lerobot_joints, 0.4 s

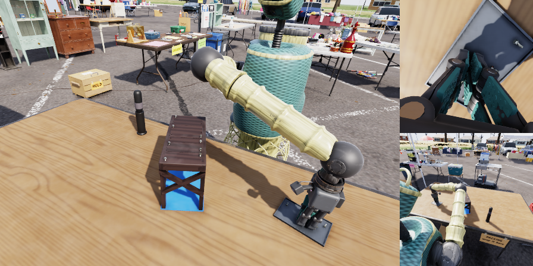R joints 109 -5 68 75 -65 -76 -23, 728 288 25, 0 -3 -100, -99 -11 0, 6. Torso joints 433. Base. Camera 1244 162 564, -77 -36 -53, -45 89 5
{"j1.pos": 109.1, "j2.pos": -5.2, "j3.pos": 68.4, "j4.pos": 75.3, "j5.pos": -65.4, "j6.pos": -75.5, "j7.pos": -23.0, "grip.pos": 5, "t1.pos": 432.9, "forward.pos": 0.0, "left.pos": 0.0, "turn_left.pos": 0.0}

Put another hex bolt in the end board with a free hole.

{"j1.pos": 113.4, "j2.pos": -1.6, "j3.pos": 68.1, "j4.pos": 82.1, "j5.pos": -66.9, "j6.pos": -78.5, "j7.pos": -21.9, "grip.pos": 4, "t1.pos": 435.2, "forward.pos": 0.0, "left.pos": 0.1, "turn_left.pos": 0.0}
